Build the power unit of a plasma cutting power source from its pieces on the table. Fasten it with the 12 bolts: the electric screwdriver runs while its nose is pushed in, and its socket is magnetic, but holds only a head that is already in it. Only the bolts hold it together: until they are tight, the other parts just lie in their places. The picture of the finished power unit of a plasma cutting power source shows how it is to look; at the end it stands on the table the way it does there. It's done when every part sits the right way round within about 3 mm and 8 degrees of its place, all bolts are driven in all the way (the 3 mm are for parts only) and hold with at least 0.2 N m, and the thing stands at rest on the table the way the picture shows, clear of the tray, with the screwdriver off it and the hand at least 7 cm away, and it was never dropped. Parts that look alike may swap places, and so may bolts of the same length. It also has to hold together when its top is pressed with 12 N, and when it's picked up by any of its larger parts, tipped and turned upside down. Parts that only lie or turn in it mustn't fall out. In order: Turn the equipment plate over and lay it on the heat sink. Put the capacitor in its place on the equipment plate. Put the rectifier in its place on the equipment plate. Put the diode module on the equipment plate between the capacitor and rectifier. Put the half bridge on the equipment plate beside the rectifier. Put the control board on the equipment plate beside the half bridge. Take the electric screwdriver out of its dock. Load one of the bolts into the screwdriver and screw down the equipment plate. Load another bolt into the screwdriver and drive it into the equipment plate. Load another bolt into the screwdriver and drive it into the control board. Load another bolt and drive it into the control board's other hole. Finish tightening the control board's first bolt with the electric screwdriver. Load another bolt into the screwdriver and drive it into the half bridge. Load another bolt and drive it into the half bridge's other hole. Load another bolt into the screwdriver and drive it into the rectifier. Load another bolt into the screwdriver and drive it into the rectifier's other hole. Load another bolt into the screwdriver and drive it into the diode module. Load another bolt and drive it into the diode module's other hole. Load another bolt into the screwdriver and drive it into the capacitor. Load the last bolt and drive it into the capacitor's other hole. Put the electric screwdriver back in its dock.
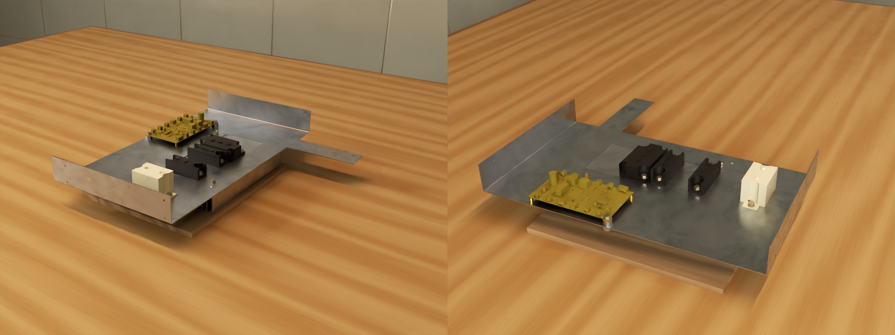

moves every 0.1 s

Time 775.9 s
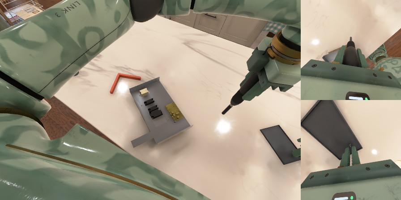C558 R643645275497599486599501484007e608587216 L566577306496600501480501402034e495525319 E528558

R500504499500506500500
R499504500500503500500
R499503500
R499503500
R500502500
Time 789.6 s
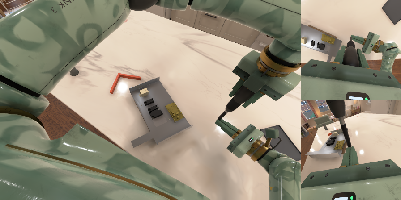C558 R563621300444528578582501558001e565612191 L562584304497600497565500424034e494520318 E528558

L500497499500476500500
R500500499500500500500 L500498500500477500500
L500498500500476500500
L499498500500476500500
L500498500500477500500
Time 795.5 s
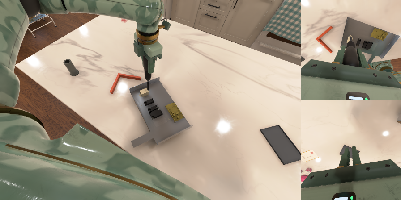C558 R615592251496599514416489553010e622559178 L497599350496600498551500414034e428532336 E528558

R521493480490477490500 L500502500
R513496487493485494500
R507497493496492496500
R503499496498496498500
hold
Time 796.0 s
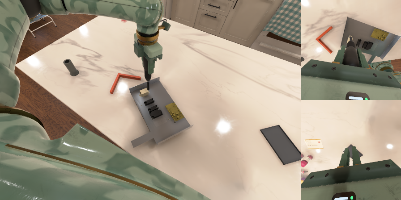C558 R621590246503600505406501535010e624554178 L497600350496600498551500414034e428532336 E528558

hold
hold
hold
hold
hold
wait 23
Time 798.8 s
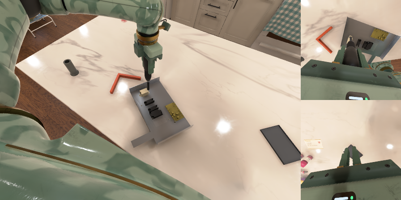C558 R621590246503600505406501535010e624554178 L497600350496600498551500414034e428532336 E528558

L499500500
L499502500
L499503500
L500503499
L500504499
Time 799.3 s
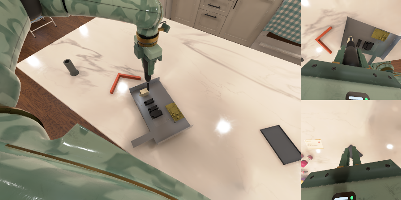C558 R621590246503600505406501535010e624554178 L496602350496600498551500414034e428533336 E528558

L500503500
L500502500
hold
L499500499
L499500499
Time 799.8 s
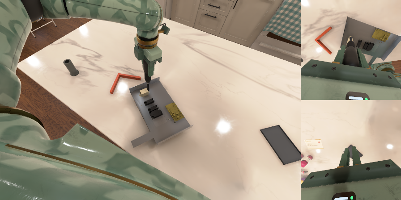C558 R621591246503600505406501535010e624554178 L496603350496600498551500414034e428534336 E528558

L500501500
L500501500
hold
L500500499
L500501499
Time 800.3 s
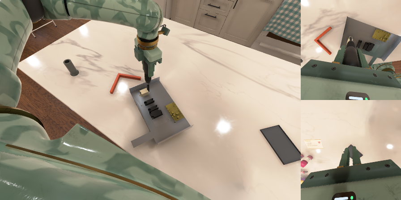C558 R621590246503600505406501535010e624554178 L497604351496600498551500414034e428535336 E528558

hold
L499500500
hold
hold
L500500499
hold
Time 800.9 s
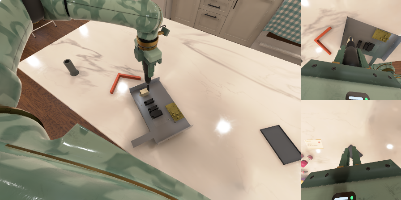C558 R621591246503600505406501535010e624555178 L496604351496600498551500414034e428535336 E528558

hold
hold
hold
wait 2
Le498512499
hold
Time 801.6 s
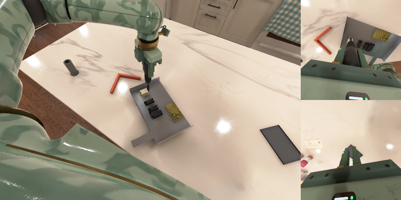C558 R621591247503600505406501535010e624555178 L496605351496600498551500414034e428537336 E528558

hold
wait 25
L500501500
L500502500
hold
L499502500
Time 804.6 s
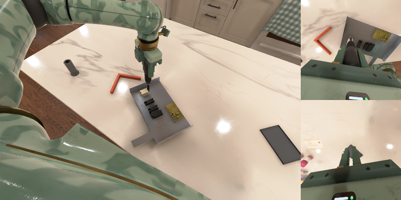C558 R621591247503600505406501535010e624555178 L497605351496600498551500414034e428539336 E528558

L499503500
hold
hold
hold
hold
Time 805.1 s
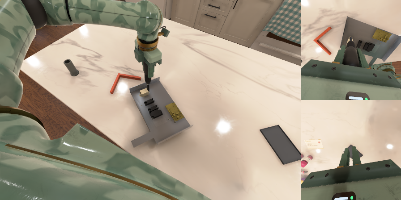C558 R621591247503600505406501535010e624555179 L496605351496600498551500414034e428539336 E528558

L500503500
hold
hold
hold
hold
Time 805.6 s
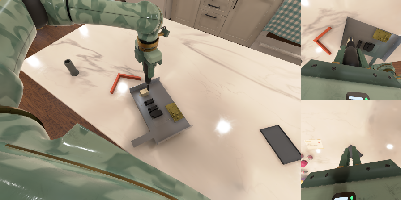C558 R621591247503600505406501535010e624555179 L497606351496600498551500414034e428539336 E528558

hold
L500503499
hold
L499502500500501500500
L499502500
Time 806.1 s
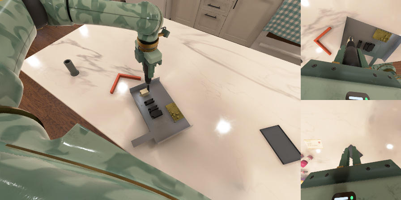C558 R621591247503600505406501535010e624555179 L496606351496600498550500414034e428539336 E528558

L499503500500500500500
hold
hold
L500503500
hold
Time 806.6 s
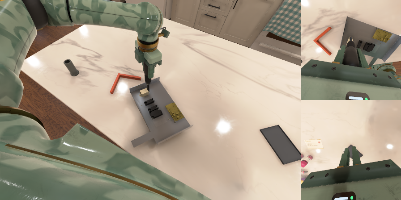C558 R621591247503600505406501535010e624555179 L497606351496600498551500414034e428539336 E528558

hold
hold
L499503500
hold
hold
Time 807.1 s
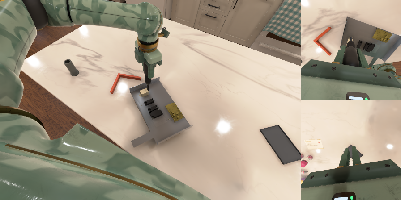C558 R621591247503600505406501535010e624555179 L497606351496600498551500414034e428539336 E528558

hold
hold
L500503500
hold
hold
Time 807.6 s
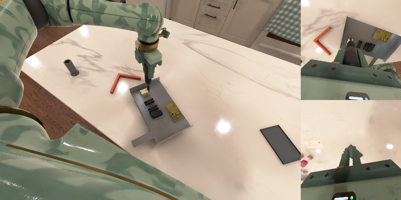C558 R621591247503600505406501535010e624555179 L497607351496600498551500414034e428539336 E528558

L499503500
hold
hold
hold
hold
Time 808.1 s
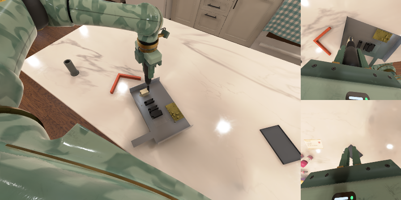C558 R621591247503600505406501535010e624555179 L497607351496600498551500414034e428539336 E528558

hold
hold
L500503500
hold
hold
Le497514499
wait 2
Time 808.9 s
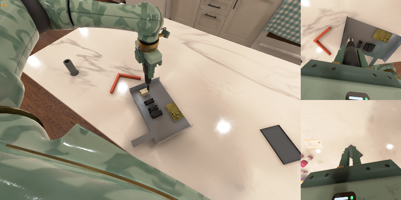C558 R620590246503600505406501535010e624554178 L497606351496600498551500414034e428542335 E528558

hold
hold
hold
hold
hold
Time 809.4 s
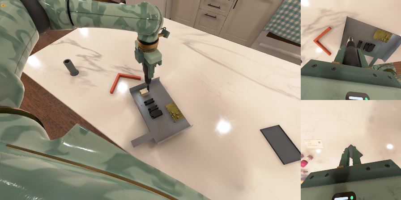C558 R620590246503600505406501535010e624554178 L497606351496600498551500414034e428542336 E528558

hold
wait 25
L499501500
L499497499
L499492499
L497486500
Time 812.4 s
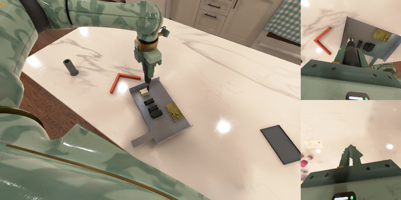C558 R620590246503600505406501535010e624554178 L496605350496600498551500414034e427541335 E528558

L495477501
L487475504
L474477510
L465479514
L458483517
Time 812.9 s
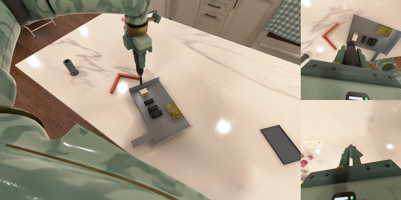C558 R620590246503600505406501535010e624554178 L486594354496600498551500414034e418536333 E528558

L455485518
L454487519
L454488519
L452489518
L451489517
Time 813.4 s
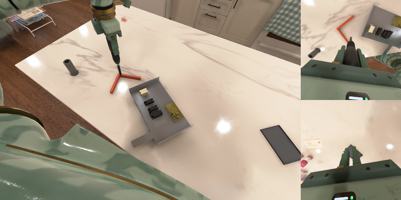C558 R620590246503600505406501535010e624554178 L461587365496600498551500414034e401534324 E528558

L450490517
L452491516
L453493515
L453494517
L453495518
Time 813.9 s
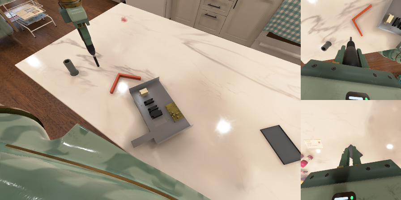C558 R620590246503600505406501535010e624554178 L435583374496600498551500414034e391535316 E528558

L452495518
L452495518
L451497518
L452500518
L454501518
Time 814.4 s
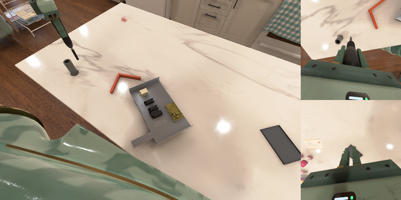C558 R621590246503600505406501535010e624554178 L409582385496600497550500414034e388535313 E528558

L455501517
L459503514e506498506
L469508510
L481510507
L492513504
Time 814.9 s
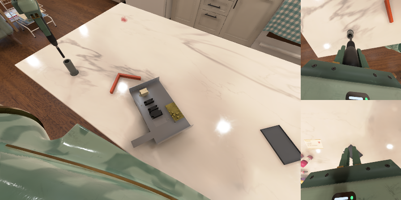C558 R620590246503600505406501535010e624554178 L390586391496600498551500414034e392535316 E528558

L499513501
L502509500
L501504499
hold
hold
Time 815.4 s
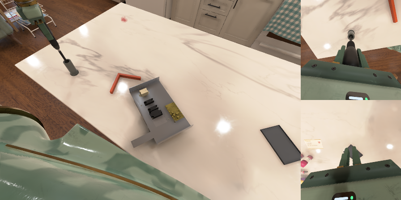C558 R620590246503600505406501535010e624554178 L389590392496600498551500414034e392536316 E528558

L501499500
hold
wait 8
L500499499
L500500499
L500503499
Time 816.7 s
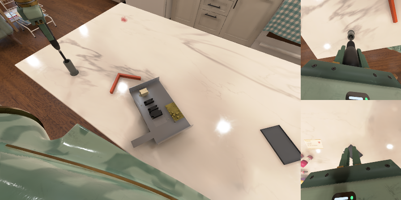C558 R620590246503600505406501535010e624554178 L390591392496600498551500414034e392537317 E528558

L500507499
L500511500
L500516500
L500520500
L500524500
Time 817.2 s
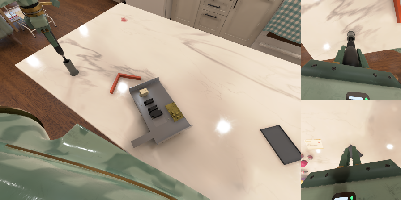C558 R620590246503600505406501535010e624554178 L389601392496600498551500414034e393539317 E528558

L500524499
L500522499
L500518499
L500513499
L500509499
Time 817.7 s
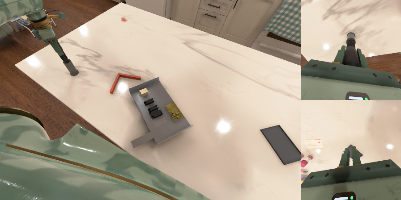C558 R620590246503600505406501535010e624554178 L389612392496600498551500414034e394543318 E528558

L500505500
L501504500
hold
L500501499
hold
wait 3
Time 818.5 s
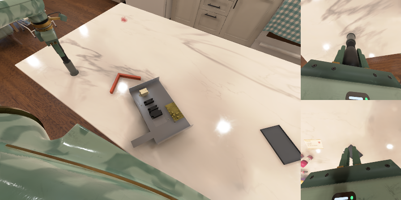C558 R620590246503600505406501535010e624554178 L390613392496600498551501414034e395544319 E528558

L500502500500500500528
hold
hold
hold
L500499499
